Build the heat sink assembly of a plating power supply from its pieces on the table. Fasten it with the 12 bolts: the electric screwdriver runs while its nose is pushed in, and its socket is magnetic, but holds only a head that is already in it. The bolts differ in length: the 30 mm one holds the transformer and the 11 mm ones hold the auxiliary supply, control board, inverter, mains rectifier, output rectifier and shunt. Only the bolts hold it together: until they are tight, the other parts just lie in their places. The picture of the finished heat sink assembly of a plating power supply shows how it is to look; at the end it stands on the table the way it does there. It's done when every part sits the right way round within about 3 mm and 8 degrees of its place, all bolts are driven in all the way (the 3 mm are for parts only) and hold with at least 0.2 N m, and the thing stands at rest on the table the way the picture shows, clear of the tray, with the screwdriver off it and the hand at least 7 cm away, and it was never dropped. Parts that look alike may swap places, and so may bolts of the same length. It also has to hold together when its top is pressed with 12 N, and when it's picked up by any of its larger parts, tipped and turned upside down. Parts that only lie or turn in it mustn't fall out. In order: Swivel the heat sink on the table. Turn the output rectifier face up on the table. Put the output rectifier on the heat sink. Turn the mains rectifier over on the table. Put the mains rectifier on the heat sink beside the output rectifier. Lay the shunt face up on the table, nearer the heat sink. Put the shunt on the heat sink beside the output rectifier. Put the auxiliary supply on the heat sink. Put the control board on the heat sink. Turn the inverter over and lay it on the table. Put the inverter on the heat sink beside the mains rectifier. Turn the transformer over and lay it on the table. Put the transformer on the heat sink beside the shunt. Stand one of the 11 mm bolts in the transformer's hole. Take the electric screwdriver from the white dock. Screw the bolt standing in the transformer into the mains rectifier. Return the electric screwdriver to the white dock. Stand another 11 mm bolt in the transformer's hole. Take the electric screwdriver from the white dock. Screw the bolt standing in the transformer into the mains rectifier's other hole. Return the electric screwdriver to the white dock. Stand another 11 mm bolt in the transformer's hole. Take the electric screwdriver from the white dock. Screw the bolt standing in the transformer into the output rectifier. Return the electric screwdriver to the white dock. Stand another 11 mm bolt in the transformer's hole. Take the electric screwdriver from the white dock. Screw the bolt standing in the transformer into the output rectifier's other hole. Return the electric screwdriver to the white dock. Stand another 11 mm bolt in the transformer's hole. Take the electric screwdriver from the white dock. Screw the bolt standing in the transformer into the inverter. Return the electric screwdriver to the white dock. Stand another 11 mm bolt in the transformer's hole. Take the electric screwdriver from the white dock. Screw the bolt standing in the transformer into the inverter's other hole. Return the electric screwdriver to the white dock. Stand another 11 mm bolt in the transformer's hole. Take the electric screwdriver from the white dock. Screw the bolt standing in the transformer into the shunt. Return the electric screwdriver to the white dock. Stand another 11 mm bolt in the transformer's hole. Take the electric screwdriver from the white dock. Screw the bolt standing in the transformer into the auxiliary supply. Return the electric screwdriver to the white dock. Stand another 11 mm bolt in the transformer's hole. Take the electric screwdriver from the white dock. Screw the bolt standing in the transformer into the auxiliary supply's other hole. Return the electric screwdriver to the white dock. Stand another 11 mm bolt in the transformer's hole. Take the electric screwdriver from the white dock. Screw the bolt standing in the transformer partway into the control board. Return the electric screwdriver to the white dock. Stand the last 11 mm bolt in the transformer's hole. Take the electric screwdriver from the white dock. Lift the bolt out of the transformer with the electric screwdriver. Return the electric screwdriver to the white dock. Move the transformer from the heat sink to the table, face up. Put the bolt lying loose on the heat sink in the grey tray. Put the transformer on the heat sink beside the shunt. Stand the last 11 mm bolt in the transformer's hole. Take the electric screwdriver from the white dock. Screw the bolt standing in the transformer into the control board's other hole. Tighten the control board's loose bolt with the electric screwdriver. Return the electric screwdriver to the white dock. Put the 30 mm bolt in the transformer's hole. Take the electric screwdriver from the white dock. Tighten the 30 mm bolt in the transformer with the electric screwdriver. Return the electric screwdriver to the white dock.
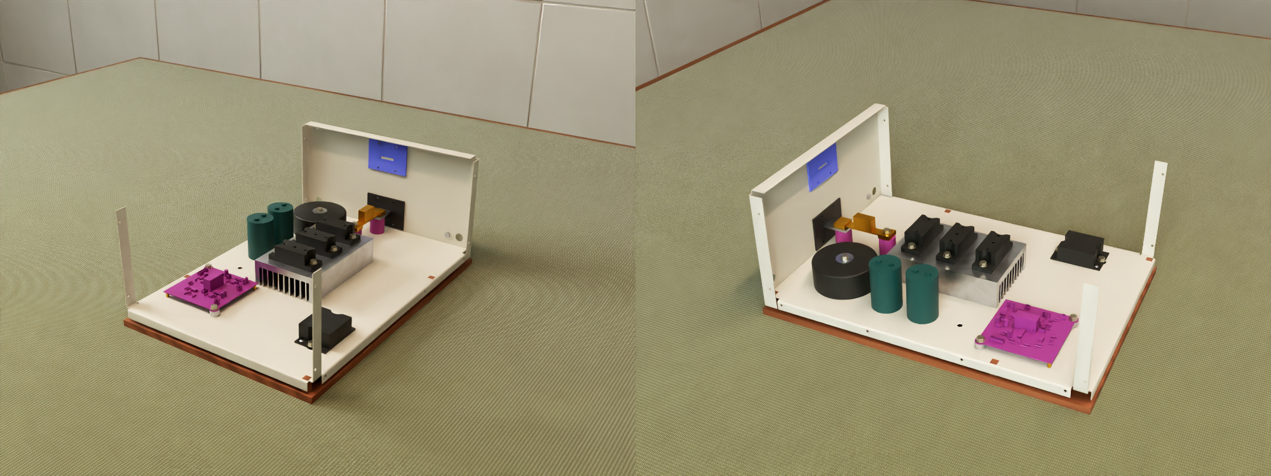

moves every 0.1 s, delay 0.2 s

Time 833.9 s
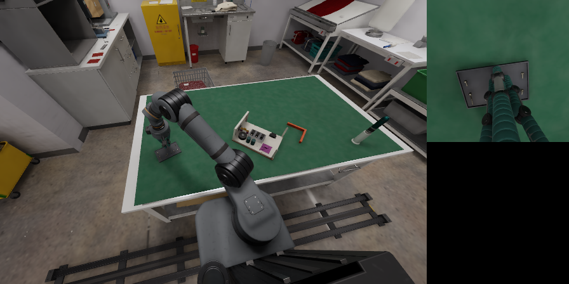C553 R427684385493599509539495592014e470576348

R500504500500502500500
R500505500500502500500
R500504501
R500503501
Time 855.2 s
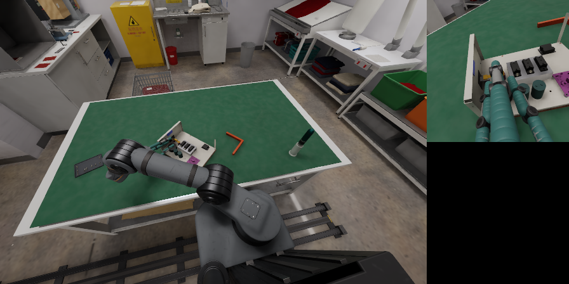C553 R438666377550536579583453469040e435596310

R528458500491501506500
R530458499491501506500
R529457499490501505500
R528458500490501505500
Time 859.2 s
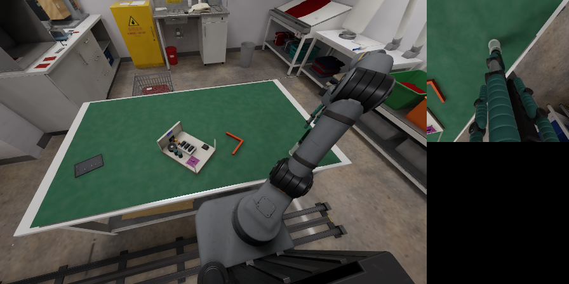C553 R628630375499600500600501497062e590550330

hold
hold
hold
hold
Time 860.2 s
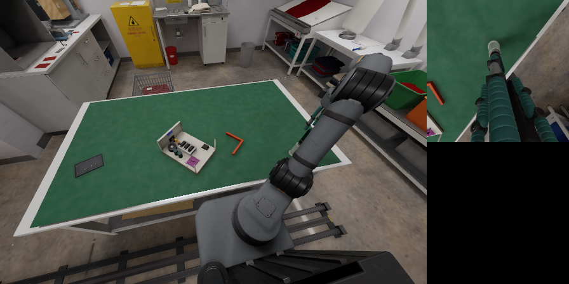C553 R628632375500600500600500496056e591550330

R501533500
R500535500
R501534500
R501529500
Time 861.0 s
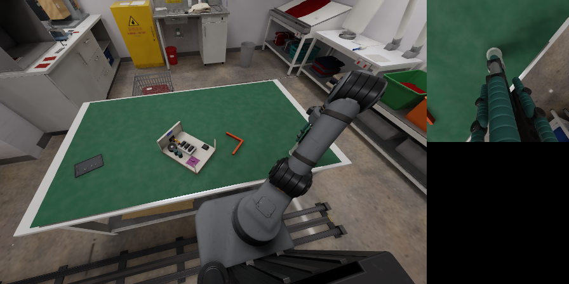C553 R629657374500600500600500495056e594555335

R500502500500500500460
R500502500500500500460
R500501500500500500460
R500500500500500500460
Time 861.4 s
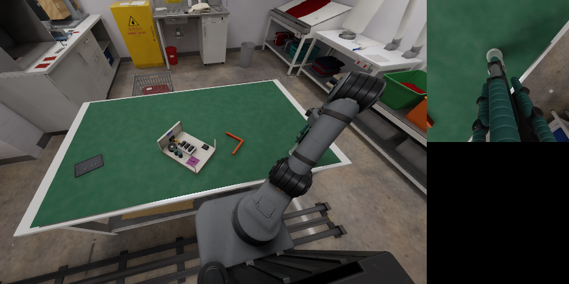C553 R629659375500600500600500495045e595556336

hold
hold
hold
hold
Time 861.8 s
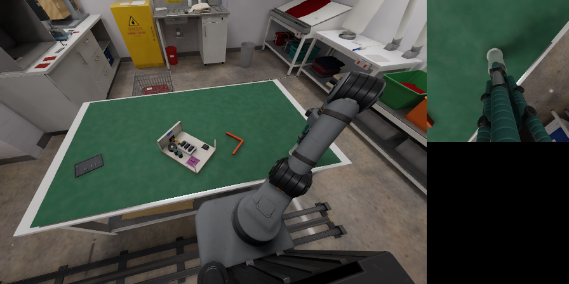C553 R628659375500600500600500495030e595556336

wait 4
R501499500
R501497500
R501493500
R500487500
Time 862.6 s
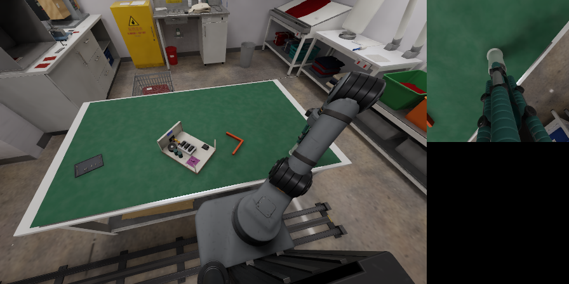C553 R628659375500600500600500495030e595556336

R499479500
R499473500
R499469500
R500466500
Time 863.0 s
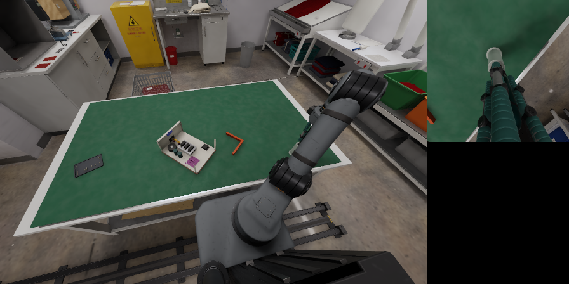C553 R628655374500600500600500495030e593554334

R499467500
R499470500
R500476501
R500485501
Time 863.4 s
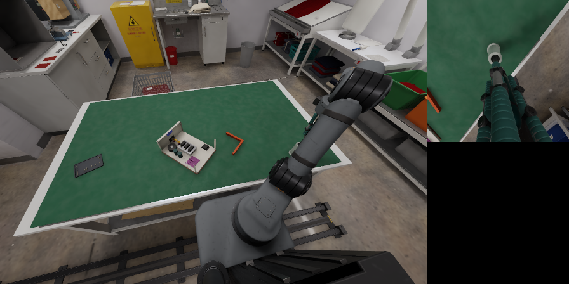C553 R628640374500600500600500495030e591551331

R500492500
hold
hold
R500499500
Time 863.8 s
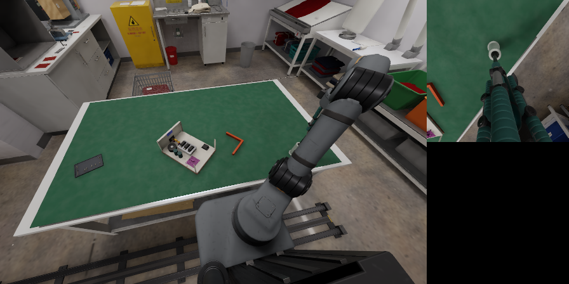C553 R628633375500600500600500495030e590550330

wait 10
R498498500
R493496500
R484493500
R472487501
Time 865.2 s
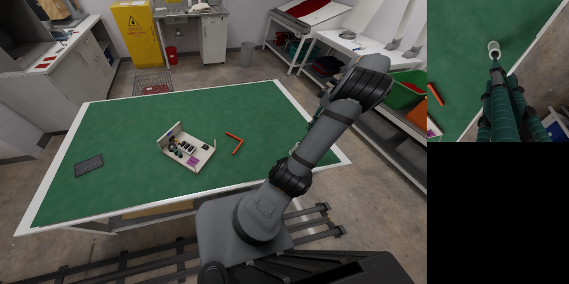C553 R628632375500600500600500495030e590550330

R462483501
R455482501
R451485501e473489488
R450489502
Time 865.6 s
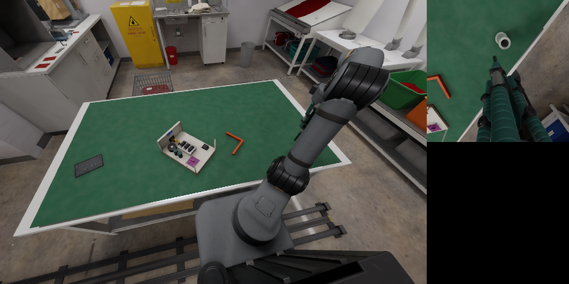C553 R614626375501600500600499495030e582546327

R450493501
R449497502
R449499502
R448499501
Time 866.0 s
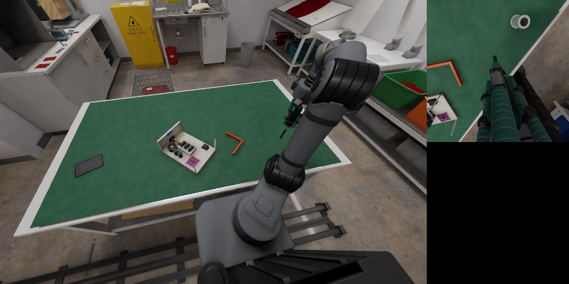C553 R592623376501600500600499495030e569542322

R448498501
R448498501500499500500
R449499502
R449499502
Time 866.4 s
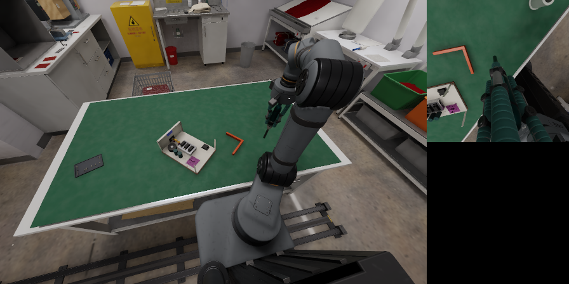C553 R570622376501600500600499495030e558540319

R449499502
R448499501
R448499501
R448499501
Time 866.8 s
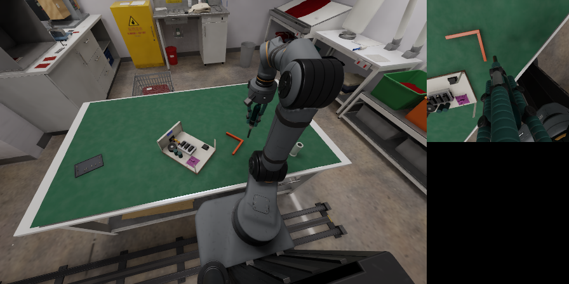C553 R547622377501600500600499496030e549539319

R449499501
R449498502
R448498502
R448500501
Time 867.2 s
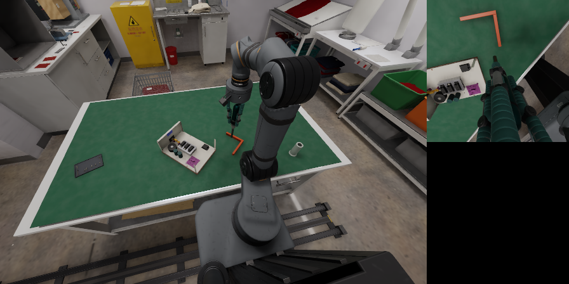C553 R527622377502600499600498496030e539540321

R448500501
R448499502
R448499502
R448500501
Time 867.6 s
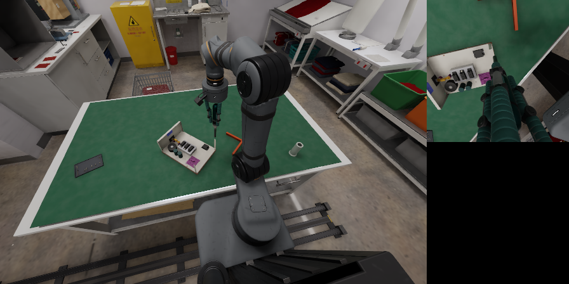C553 R502622378502600499600498496030e528540325

R448500501501500500500
R449499501
R449501501
R451505502
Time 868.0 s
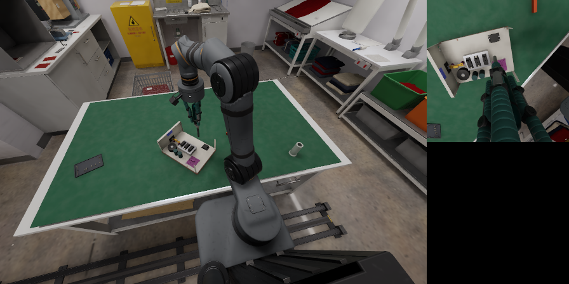C553 R479622378502600499600497496030e513543331

R453511502
R457519502
R460526501
R462531502
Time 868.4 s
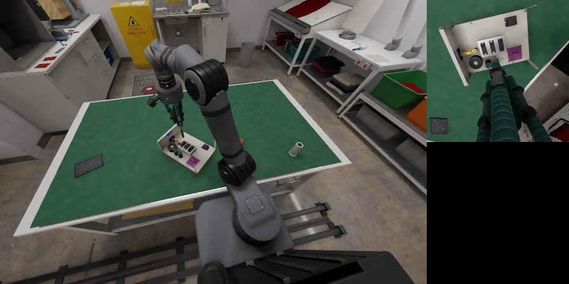C553 R457626379503600499600497496030e497549336

R465532503
R471529502
R479523501
R489514501
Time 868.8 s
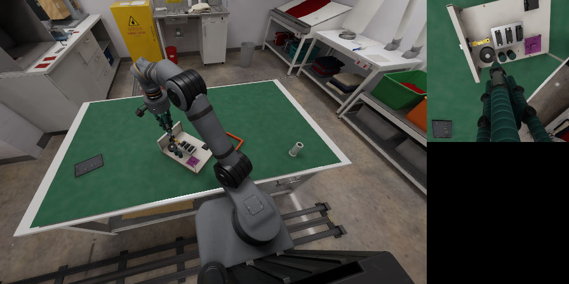C553 R441640379503600499600497496030e484557340

R496507501
hold
hold
hold
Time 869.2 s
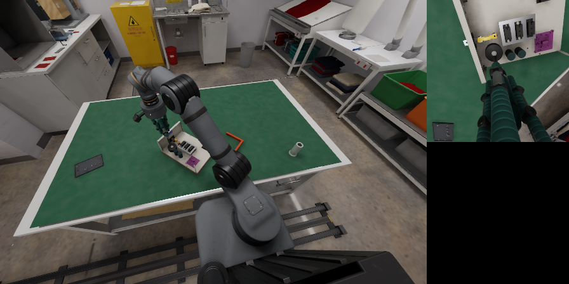C553 R436646379502600500600498496030e478561342

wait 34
R500500500
hold
R501502501
R502503501
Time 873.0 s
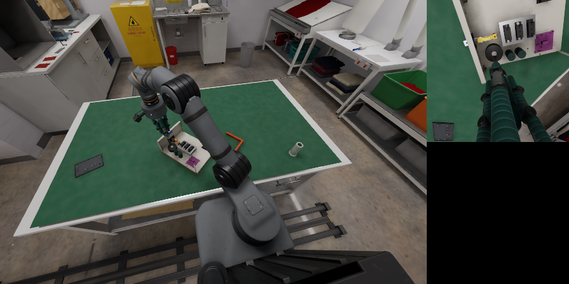C553 R437646380502600500600498496030e479561342

R502504501
R501503501
R501503501
R501502501
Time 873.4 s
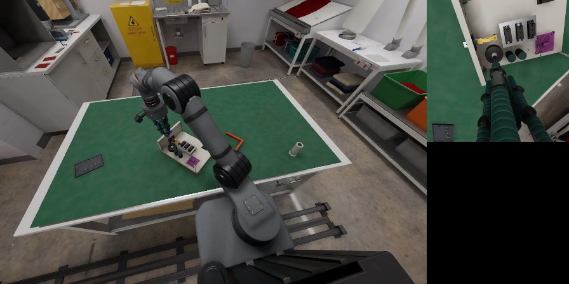C553 R437648380502600500600498496030e479561342

R501501500
R501500500
R500500500
R500500500
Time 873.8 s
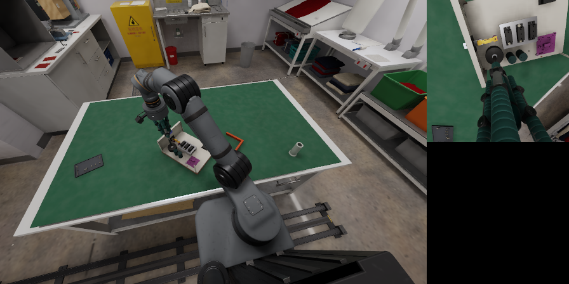C553 R437649381502600500600498496030e479562343

R500500500
R500501500
hold
hold
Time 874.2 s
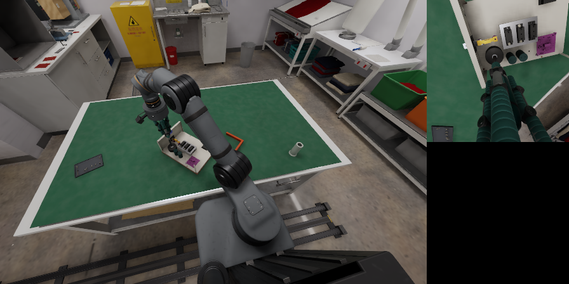C553 R437649381502600500600498496030e479562343

R501500500
R501501500
R500499500
hold
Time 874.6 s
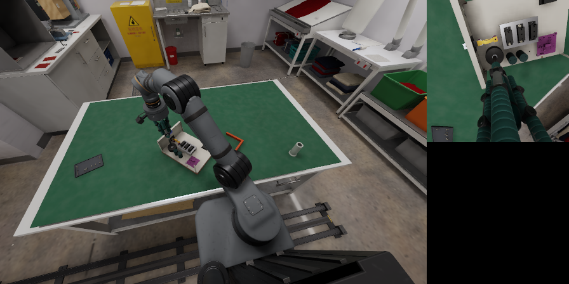C553 R437650381502600500600498496030e479562343

hold
hold
hold
hold
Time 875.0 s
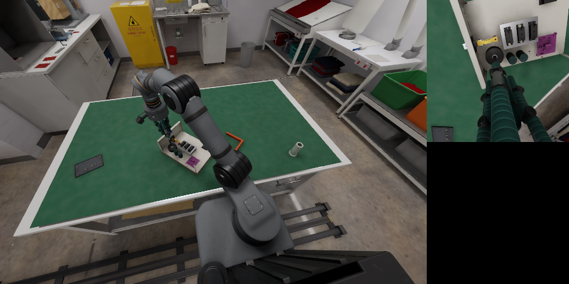C553 R437650381502600500600498496030e479562343

hold
R500501500
R500503500
R500505500
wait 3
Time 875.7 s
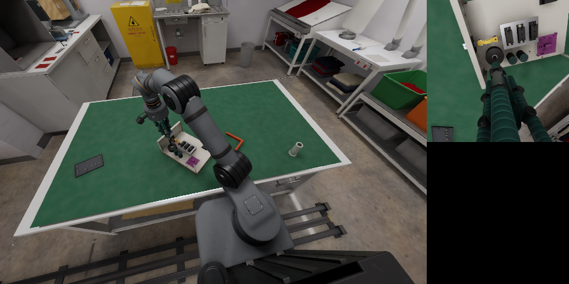C553 R437650381502600500600498496030e478562343

hold
hold
hold
hold
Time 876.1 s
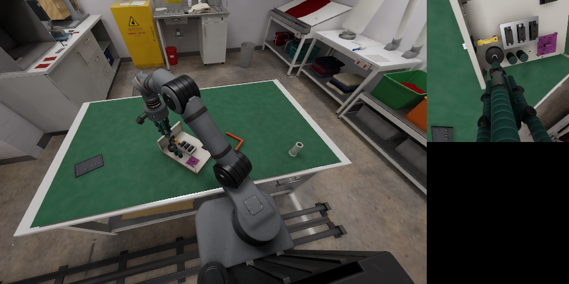C553 R437650381502600500600498496030e478562343

hold
hold
R501503500
R501504500
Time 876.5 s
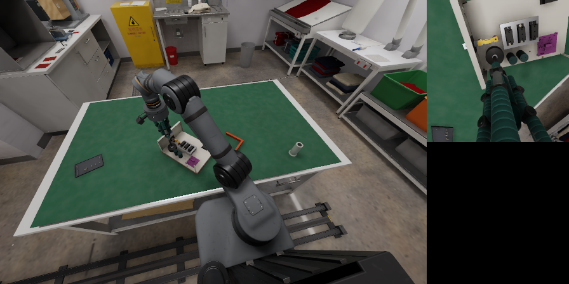C553 R437650381502600500600498496030e478562343

hold
hold
hold
hold
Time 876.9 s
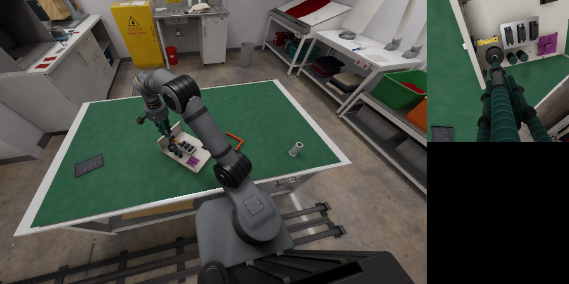C553 R437651381502600500600498496030e478562343

hold
hold
hold
hold
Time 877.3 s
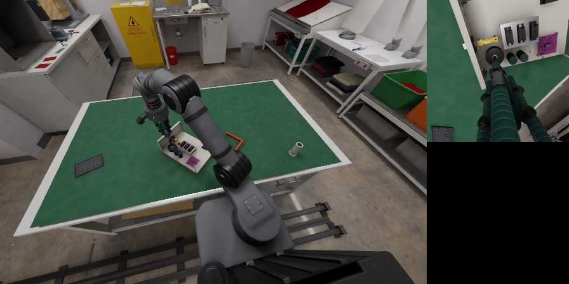C553 R437651381502600500600498496030e478562343

hold
R500500500
R500495500
R500494500
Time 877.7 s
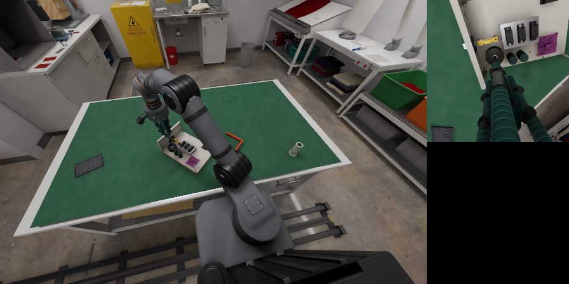C553 R437651381502600500600498496030e478562343

hold
hold
R501499499
hold
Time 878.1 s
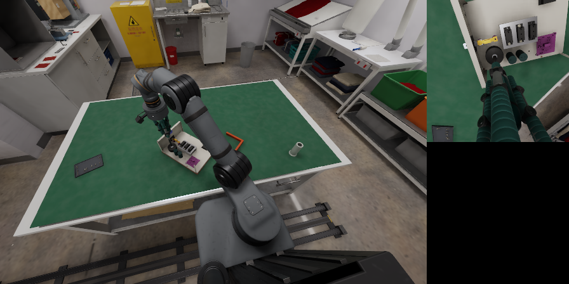C553 R437649381502600500600498496030e479562343

hold
R500499499
hold
hold
hold
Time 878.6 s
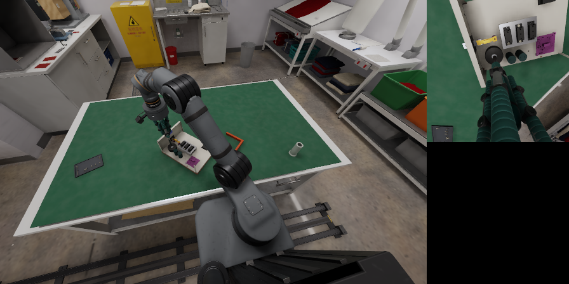C553 R438649380502600500600498496030e479561342

hold
R500500500
hold
R501501500
hold
R500500500
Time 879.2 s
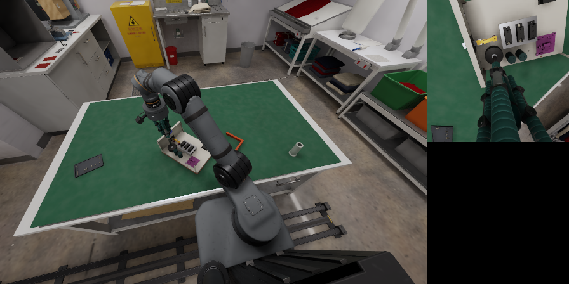C553 R437649380502600500600498496030e479562342

R500500500
hold
R500500500
R500500500
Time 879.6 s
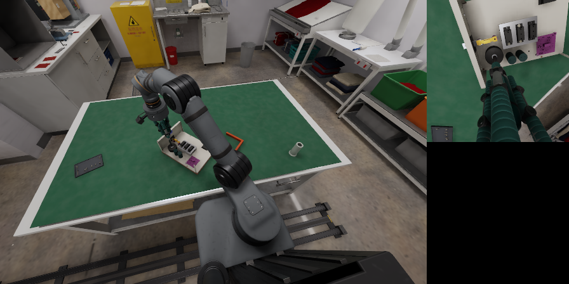C553 R438650380502600500600498496030e479562343

R500501500
hold
hold
R500500499
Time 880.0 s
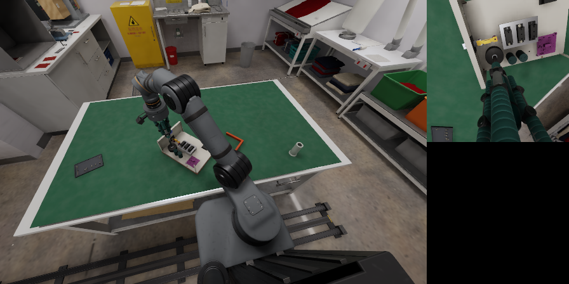C553 R438650380502600500600498496030e479562343

hold
R500499500
hold
hold
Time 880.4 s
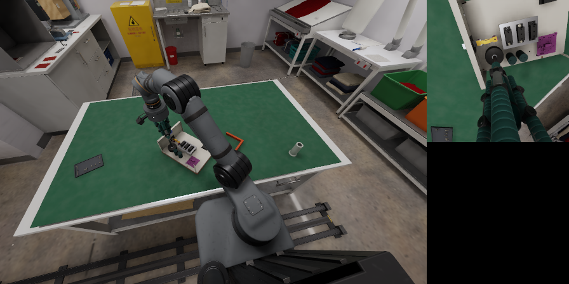C553 R437650380502600500600498496030e479562343

hold
hold
hold
hold
hold
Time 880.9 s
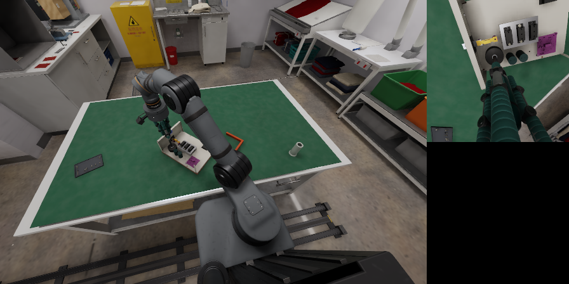C553 R437650380502600500600498496030e479562343

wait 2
R501498500
R501497500
R501494500
R501491500
R503486501
R507481503
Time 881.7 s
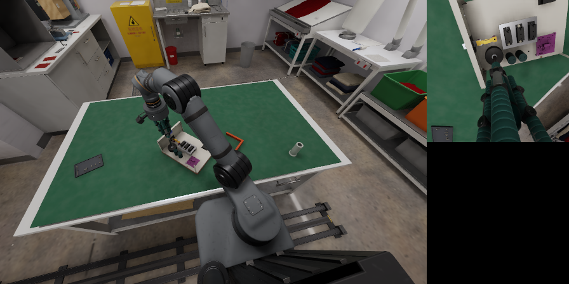C553 R438649380502600500600498496030e479562342

R514476506
R522476509
R529484513
R532495514
